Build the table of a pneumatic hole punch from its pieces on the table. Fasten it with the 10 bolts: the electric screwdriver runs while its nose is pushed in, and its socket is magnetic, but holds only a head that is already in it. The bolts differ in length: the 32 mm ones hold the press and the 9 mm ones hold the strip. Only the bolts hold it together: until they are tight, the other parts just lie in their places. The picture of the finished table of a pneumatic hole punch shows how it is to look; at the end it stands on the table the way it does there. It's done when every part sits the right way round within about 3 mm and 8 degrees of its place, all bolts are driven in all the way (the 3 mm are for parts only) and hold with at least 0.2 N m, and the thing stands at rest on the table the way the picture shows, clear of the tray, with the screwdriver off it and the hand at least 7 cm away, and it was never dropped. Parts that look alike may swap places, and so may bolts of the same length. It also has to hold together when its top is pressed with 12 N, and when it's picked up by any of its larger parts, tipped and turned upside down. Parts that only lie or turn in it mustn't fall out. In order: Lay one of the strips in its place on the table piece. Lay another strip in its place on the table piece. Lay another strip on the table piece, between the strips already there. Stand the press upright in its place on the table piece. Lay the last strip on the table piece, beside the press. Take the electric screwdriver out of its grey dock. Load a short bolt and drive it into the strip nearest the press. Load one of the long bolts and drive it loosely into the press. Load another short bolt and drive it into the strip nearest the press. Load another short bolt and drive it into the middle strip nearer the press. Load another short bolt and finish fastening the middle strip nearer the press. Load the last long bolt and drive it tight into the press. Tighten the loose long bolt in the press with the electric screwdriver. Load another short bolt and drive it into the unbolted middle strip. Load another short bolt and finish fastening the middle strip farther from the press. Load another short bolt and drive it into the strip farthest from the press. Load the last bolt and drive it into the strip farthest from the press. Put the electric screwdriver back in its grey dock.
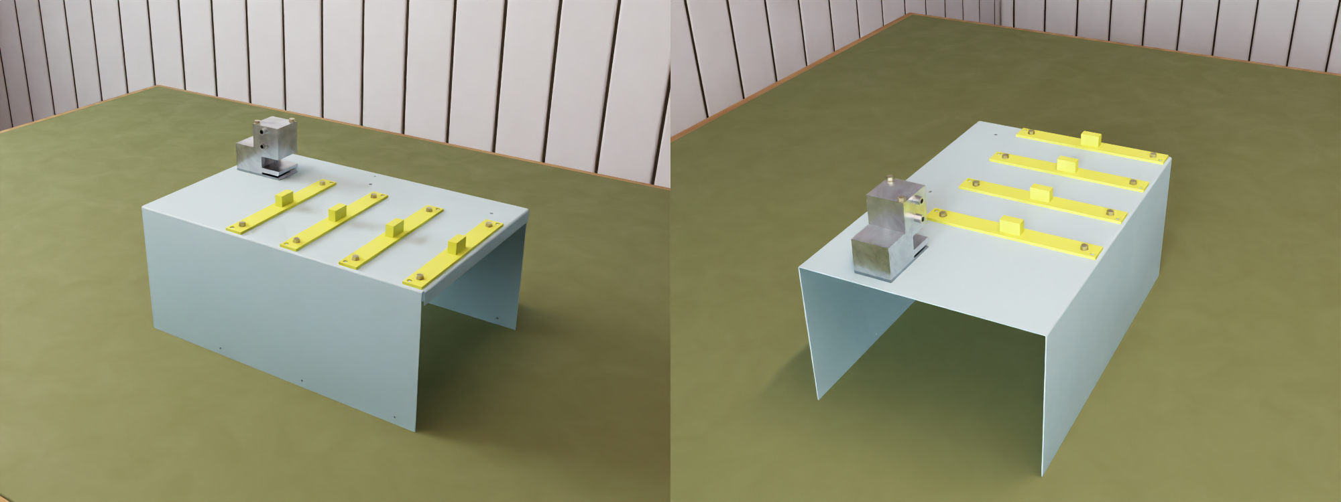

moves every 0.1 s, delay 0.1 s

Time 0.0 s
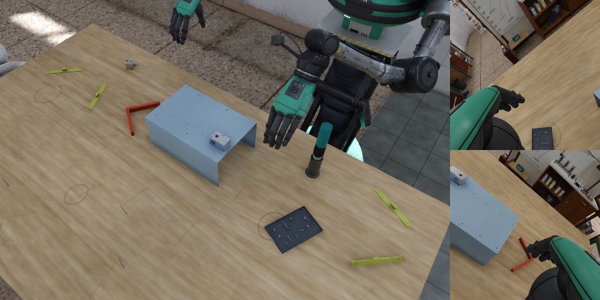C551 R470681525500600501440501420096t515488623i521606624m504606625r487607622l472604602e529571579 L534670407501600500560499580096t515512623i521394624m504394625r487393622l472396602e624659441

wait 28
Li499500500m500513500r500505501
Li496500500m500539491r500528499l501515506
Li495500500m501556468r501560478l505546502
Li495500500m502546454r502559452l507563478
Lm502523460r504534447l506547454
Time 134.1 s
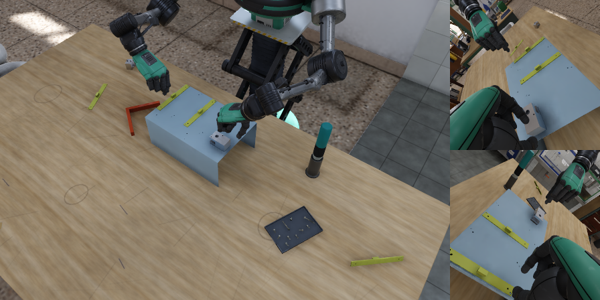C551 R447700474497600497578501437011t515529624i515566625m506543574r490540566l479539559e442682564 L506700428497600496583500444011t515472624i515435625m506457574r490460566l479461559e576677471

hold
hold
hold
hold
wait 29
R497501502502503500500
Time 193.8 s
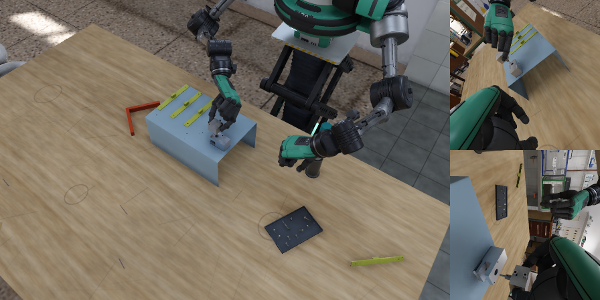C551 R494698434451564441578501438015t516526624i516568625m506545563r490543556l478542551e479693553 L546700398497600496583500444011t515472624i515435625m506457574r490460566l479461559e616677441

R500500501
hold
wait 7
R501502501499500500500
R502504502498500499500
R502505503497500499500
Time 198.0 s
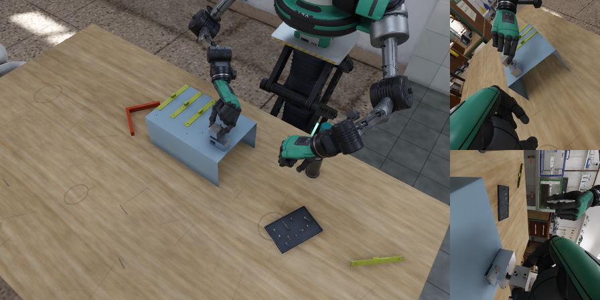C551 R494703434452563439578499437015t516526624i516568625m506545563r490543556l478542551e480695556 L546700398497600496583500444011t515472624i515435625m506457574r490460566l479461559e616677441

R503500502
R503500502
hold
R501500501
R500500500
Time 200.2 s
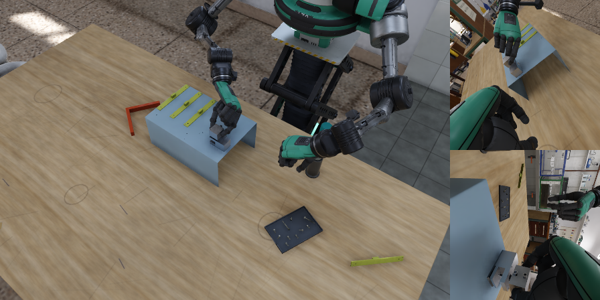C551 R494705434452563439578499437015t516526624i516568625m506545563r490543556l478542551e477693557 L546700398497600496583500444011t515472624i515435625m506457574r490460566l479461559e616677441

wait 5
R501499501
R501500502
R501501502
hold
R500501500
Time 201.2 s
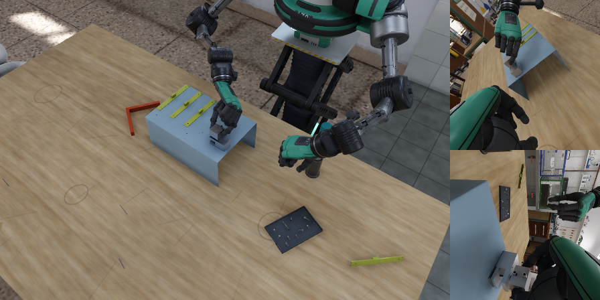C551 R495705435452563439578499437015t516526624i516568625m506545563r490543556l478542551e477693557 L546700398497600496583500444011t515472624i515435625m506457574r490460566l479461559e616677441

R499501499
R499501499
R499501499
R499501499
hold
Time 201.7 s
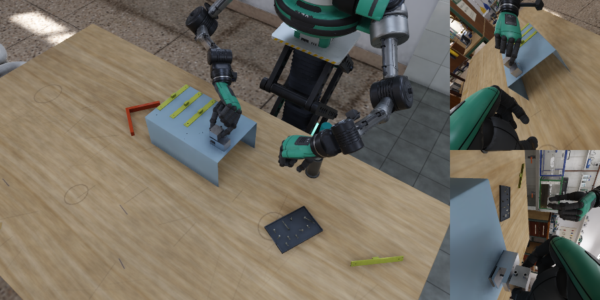C551 R494705434452563439578498438015t515526624i516568625m506545563r490543556l478542551e477693557 L546700398497600496583500444011t515472624i515435625m506457574r490460566l479461559e616677441

hold
R501501501
R502500502
R502500502
hold
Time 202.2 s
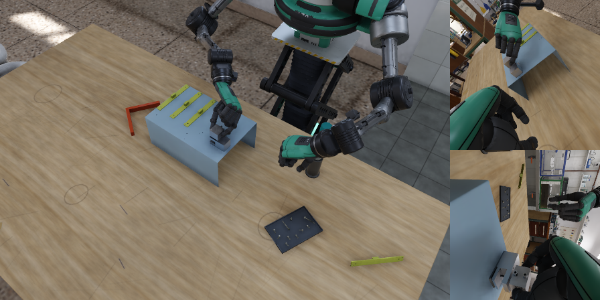C551 R495705435452563439578499437015t515526624i516568625m506545563r490543556l478542551e477693557 L546700398497600496583500444011t515472624i515435625m506457574r490460566l479461559e616677441

R501500500
Rt503516495
R500500499
R499500498
R498500498t503516496
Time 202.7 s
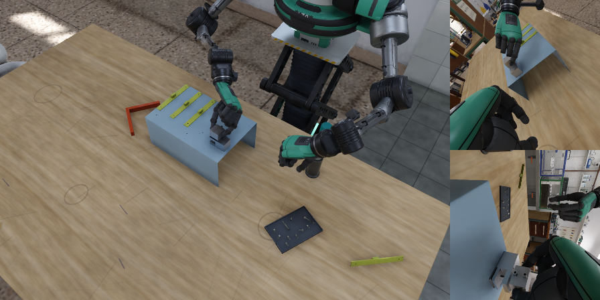C551 R495705434452563439578499437015t515526624i516568625m506545563r490543556l478542551e477693557 L546700398497600496583500444011t515472624i515435625m506457574r490460566l479461559e616677441

hold
hold
hold
R500500501
R501500501
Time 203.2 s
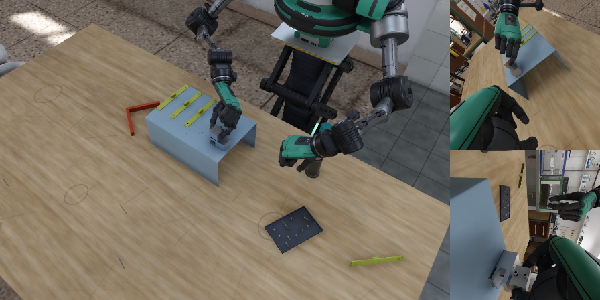C551 R494705434452563439578499438015t516526624i516568625m506545563r490543556l478542551e477693557 L546700398497600496583500444011t515472624i515435625m506457574r490460566l479461559e616677441

hold
hold
hold
hold
Re494492501
hold
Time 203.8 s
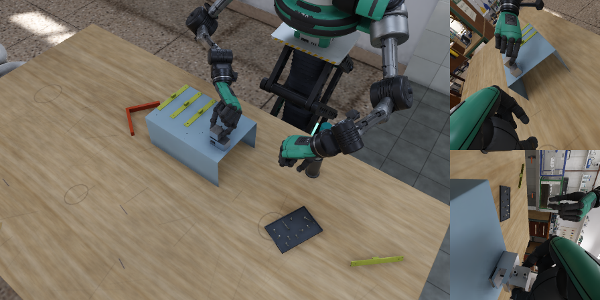C551 R495705434452563439578499437015t516526624i516568625m506545563r490543556l478542551e477693557 L546700398497600496583500444011t515472624i515435625m506457574r490460566l479461559e616677441

hold
hold
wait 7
R500499500
R499498500
R499498500502499500500
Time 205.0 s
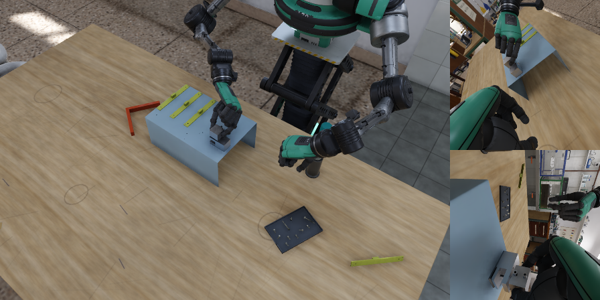C551 R495705434452563439578499437015t516526624i516568625m506545563r490543556l478542551e476691557 L546700398497600496583500444011t515472624i515435625m506457574r490460566l479461559e616677441

R499498499504498499500
R500499499503498499500i501484495
R501499500
Rt501516496
hold
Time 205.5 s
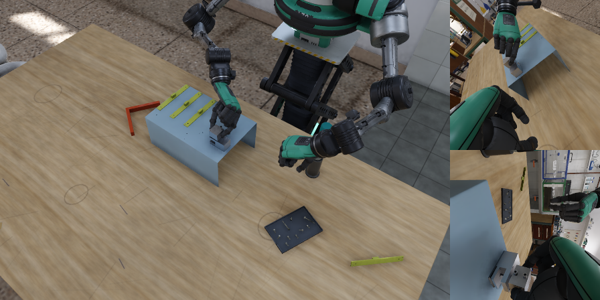C551 R494705434454565440579500439015t517526624i515568625m506545563r490543556l478542551e475690556 L546700398497600496583500444011t515472624i515435625m506457574r490460566l479461559e616677441

Rt500517496
hold
R500500501
Rt500517495
R499501501
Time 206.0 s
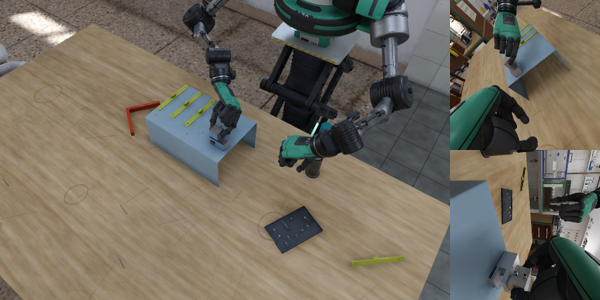C551 R494705434454565440579500439015t517526624i515567625m506545563r490543556l478542551e475690556 L546700398497600496583500444011t515472624i515435625m506457574r490460566l479461559e616677441

R499501500t500517495
R499501499
R500501499
R501501499
Rt500516496
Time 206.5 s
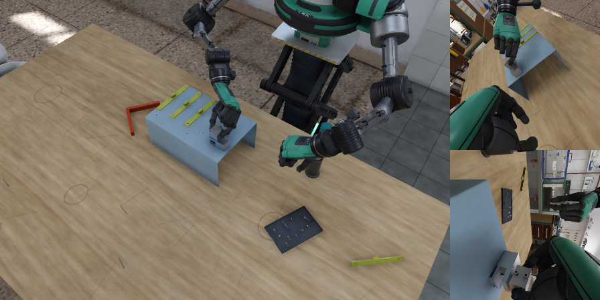C551 R494705434454565440579500439015t516527624i515568625m506545563r490543556l478542551e475690556 L546700398497600496583500444011t515472624i515435625m506457574r490460566l479461559e616677441

R502501500
R502500501
R501500502
R499500502
R498500501
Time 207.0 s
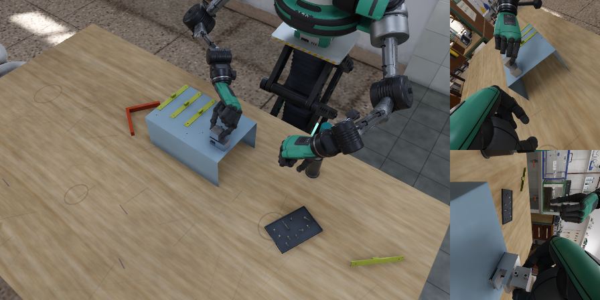C551 R495705434454565440579500439015t514526624i515568625m506545563r490543556l478542551e475690556 L546700398497600496583500444011t515472624i515435625m506457574r490460566l479461559e616677441

R497500500t503516496
R497500499
R498500498
R500500498
R502501498i503484496
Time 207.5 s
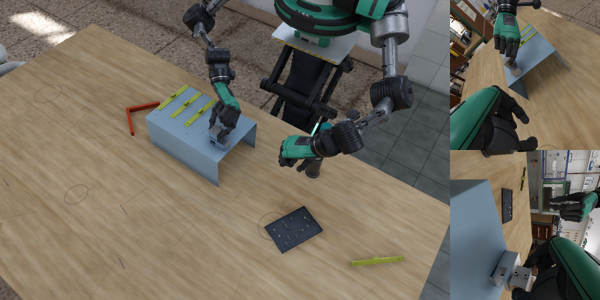C551 R494705434454565440579500439015t515526624i515568625m506545563r490543556l478542551e475690556 L546700398497600496583500444011t515472624i515435625m506457574r490460566l479461559e616677441

R503500499t501517495
R503500501
R502500502
R500500502
R499500502
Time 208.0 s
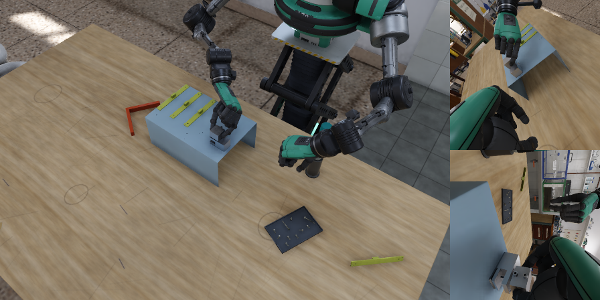C551 R495706434454565440579500439015t514527624i516568625m506545563r490543556l478542551e475690556 L546700398497600496583500444011t515472624i515435625m506457574r490460566l479461559e616677441

R498500501t503516496i502483495
hold
R499500499
hold
hold
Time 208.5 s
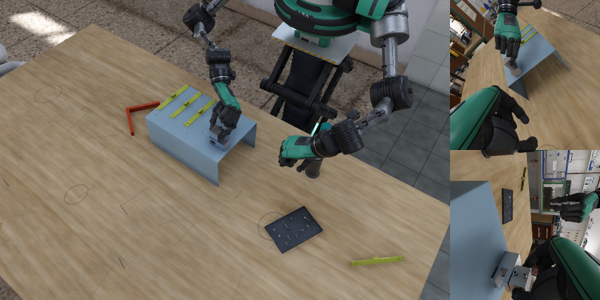C551 R494706434454565440579500439015t515527624i515568625m506545563r490543556l478542551e475690556 L546700398497600496583500444011t515472624i515435625m506457574r490460566l479461559e616677441

hold
hold
Re497497500
hold
hold
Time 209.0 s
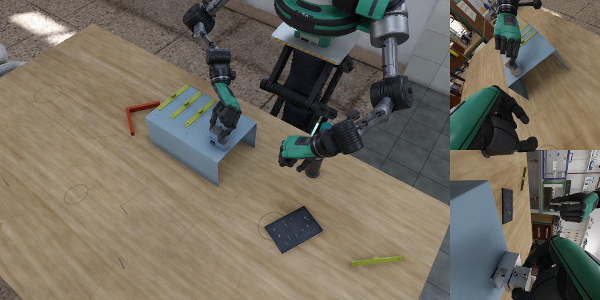C551 R494706434454565440579500439015t515526624i515568625m506545563r490543556l478542551e475689556 L546700398497600496583500444011t515472624i515435625m506457574r490460566l479461559e616677441

R501500500
R501501500
R500502501
R500502501
R500502500
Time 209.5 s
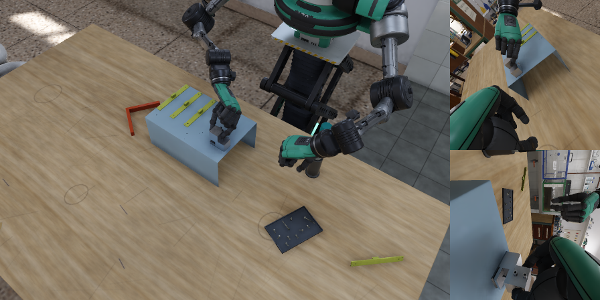C551 R494706434454565440579500439015t515526624i515568625m506545563r490543556l478542551e474689556 L546700398497600496583500444011t515472624i515435625m506457574r490460566l479461559e616677441

hold
R500502500
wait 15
R500502500t501508498i501492498
Rt499500500i500499500
Rt500499500i500501500
Rt500499500i500502500
Rt501498500i500502500
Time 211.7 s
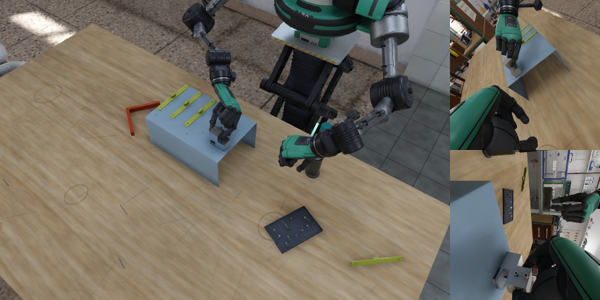C551 R494707434454565440579500439017t514525624i515569625m506545563r490543556l478542551e474689556 L546700398497600496583500444011t515472624i515435625m506457574r490460566l479461559e616677441

Rt501497500i501502500
Rt501493500i500506500m500499504r500500503l500499503
Ri500505500m500498507r500499504
Rt500496500m500498508r500498507l501498506
Rm500500506
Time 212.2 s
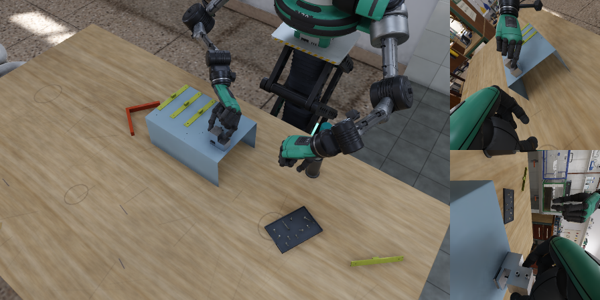C551 R494707434454565440579500439026t515519624i515575625m506543566r490542558l478541553e474690556 L546700398497600496583500444011t515472624i515435625m506457574r490460566l479461559e616677441

R501497502i500501500m500501505r500500504l500500503
R503494506r500500502l500500502
R507489511t500499500r500500502l500500502
R510485515r500499502
R510484515
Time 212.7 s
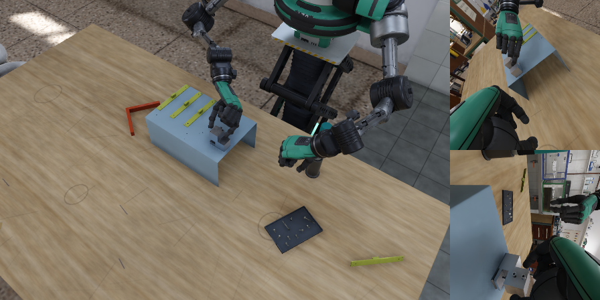C551 R496705436454565440579500439028t515517624i515577625m506543574r490541564l479540558e474689558 L546700398497600496583500444011t515472624i515435625m506457574r490460566l479461559e616677441

R509487512
R506491508
hold
hold
hold
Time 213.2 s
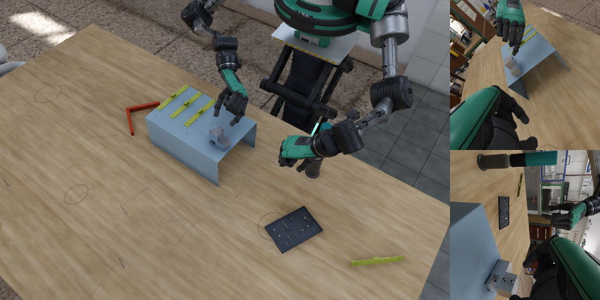C551 R499699442454565440579500439029t515517624i515577625m506544574r490540566l479540559e473688560 L546700398497600496583500444011t515472624i515435625m506457574r490460566l479461559e616677441

hold
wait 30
L502500499500498499500
L505502496501494498500
L509505491501488496500
L514509486502481493500
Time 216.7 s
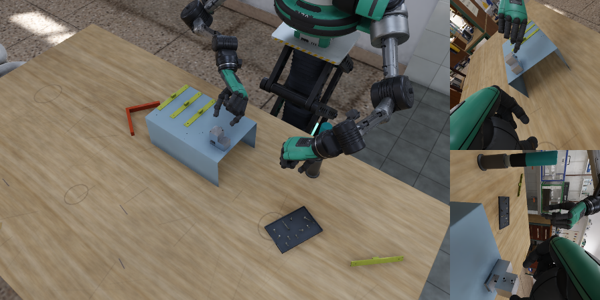C551 R499699442454565440579500439029t515517624i515577625m506544574r490540566l479540559e473688560 L547700397498600496585499447011t515472624i515435625m506457574r490460566l479461559e617677441

L519512482502475492500
L522513480503471491500
L524513479502469490500
L526513478502468490500
L525513479501470492500
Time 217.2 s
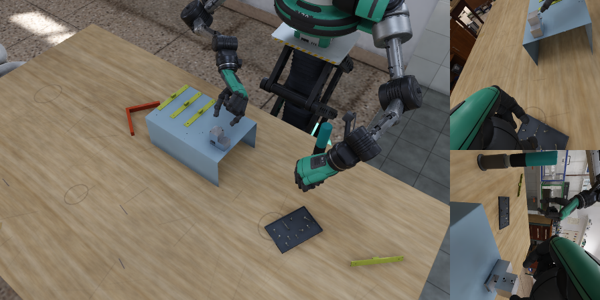C551 R499699442454565440579500439029t515517624i515577625m506544574r490540566l479540559e473688560 L556706388514599503598487488011t515472624i515435625m506457574r490460566l479461559e623678442

L523512479501472493500
L520511481500474494500
L519510483499476495500
L520510483498476496500
L524512480498473496500
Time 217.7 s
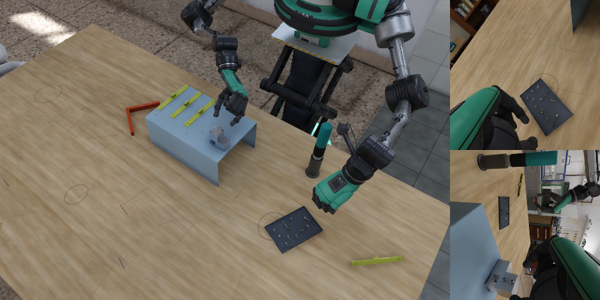C551 R499699442454565440579500439029t515517624i515577625m506544574r490540566l479540559e473688560 L569713378521597515588474540011t515472624i515435625m506457574r490460566l479461559e628679442

L527514478498470497500
L527513478497471498500
L525512480495473498500
L523512484495476499500
L522513484495476500500
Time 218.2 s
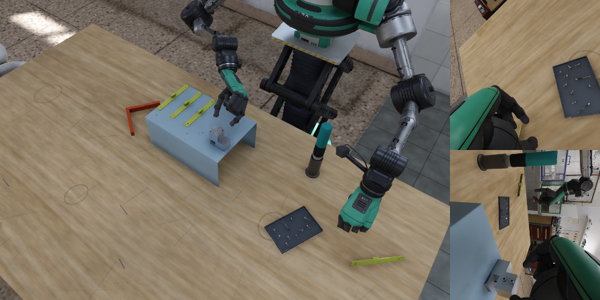C551 R499699442454565440579500439029t515517624i515577625m506544574r490540566l479540559e473688560 L581720367516597520556474579011t515472624i515435625m506457574r490460566l479461559e633680444

L525515481493473500500
L528517478491471501500
L530517478490470502500
L531517479489470502500
L529519480489472502500
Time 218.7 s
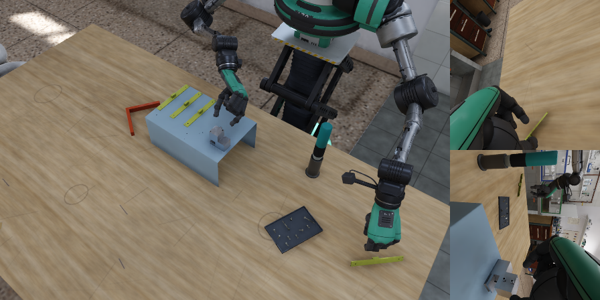C551 R499699442454565440579500439029t515517624i515577625m506544574r490540566l479540559e473688560 L594728355505599512511487599011t515472624i515435625m506457574r490460566l479461559e638683447

L523520483490478502500
L513519489494486501500
L506515495497493500500
hold
L500502500499500500500
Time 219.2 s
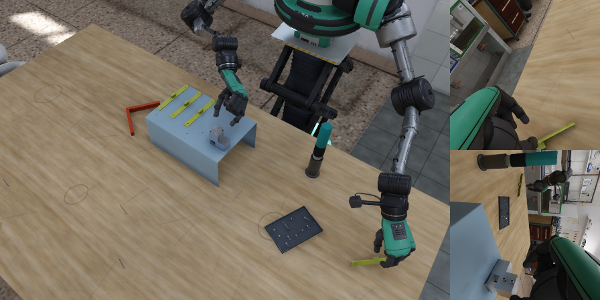C551 R499699442454565440579500439029t515517624i515577625m506544574r490540566l479540559e473688560 L602736348501600502483498599011t515472624i515435625m506457574r490460566l479461559e637686449

hold
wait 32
L501500501
L504503502
L509506503500499500500
L515510506500498500500e513501505
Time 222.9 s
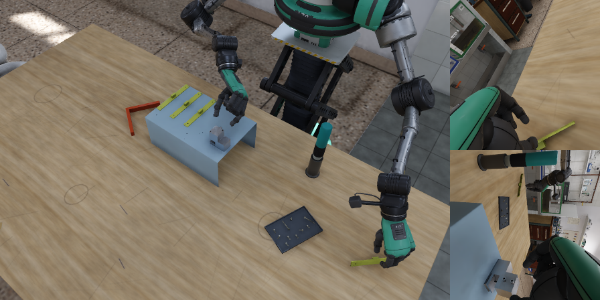C551 R499699442454565440579500439029t515517624i515577625m506544574r490540566l479540559e473688560 L603738348501600501483499599011t515472624i515435625m506457574r490460566l479461559e638687449

L519513509500498500500
L517516508500498500500
L512516506
L506512501
L502508496
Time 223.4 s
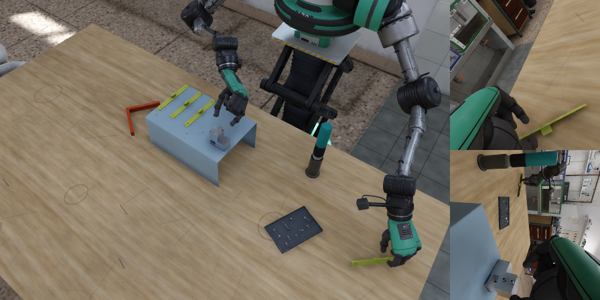C551 R500699442454565440579500439029t515517624i515577625m506544574r490540566l479540559e473688560 L610744351501600501480499598011t515472624i515435625m506457574r490460566l479461559e644688452

L500503492
L500500491
L501499491
L501501492
L500498494
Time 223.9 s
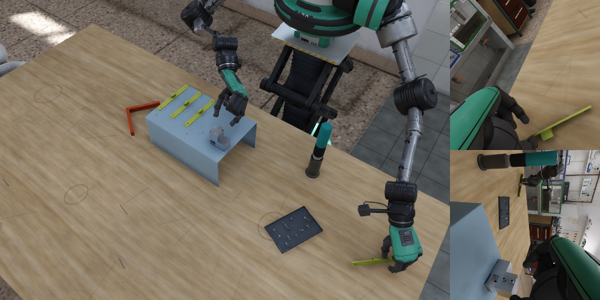C551 R499699442454565440579500439029t515517624i515577625m506544574r490540566l479540559e473688560 L611747348501600501480499598011t515472624i515435625m506457574r490460566l479461559e640688450

L499494497
L498492502
L497491505
L498493505
hold
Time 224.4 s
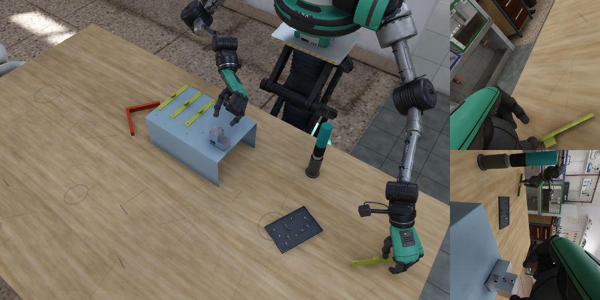C551 R499699442454565440579500439029t515517624i515577625m506544574r490540566l479540559e473688560 L610744347501600501480499598011t515472624i515435625m506457574r490460566l479461559e639687450

hold
hold
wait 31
L500500501
L501501506
L501502510
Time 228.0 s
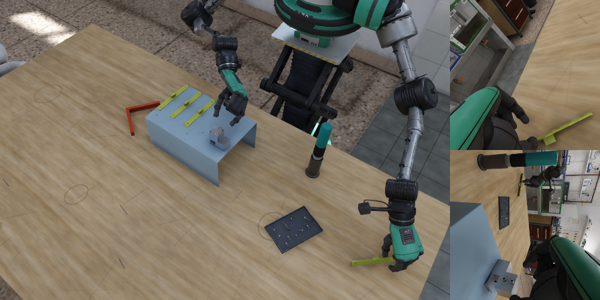C551 R499699442454565440579500439029t515517624i515577625m506544574r490540566l479540559e473688560 L610743348501600501480499598011t515472624i515435625m506457574r490460566l479461559e640687450

L501507507
L501509499
L501507493
L501502489
L501501490
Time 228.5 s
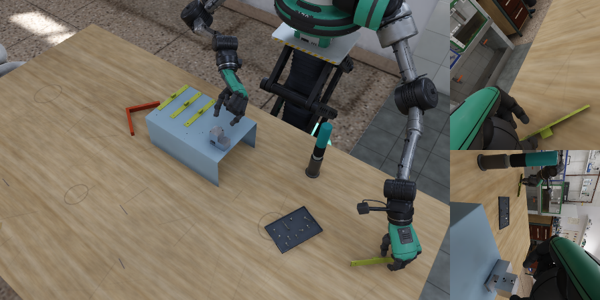C551 R499699442454565440579500439029t515517624i515577625m506544574r490540566l479540559e473688560 L611746349501600501480499598011t515472624i515435625m506457574r490460566l479461559e641688451

L501499491
L500497494
L499494497
L498492502
L498492505
